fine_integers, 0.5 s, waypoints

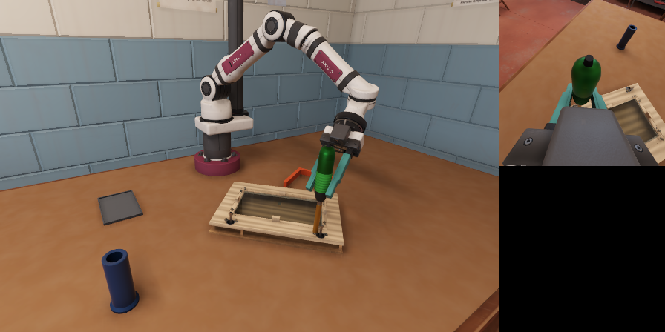R 524 -11 158, 27 -69 -67, -92 -38 3, 32. Camera 873 -397 426, -78 48 -40, 52 86 2
52379,-1143,15782,20932,-13810,9059,3152

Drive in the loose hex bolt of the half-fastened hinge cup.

51915,-711,15745,20641,-13975,9571,0
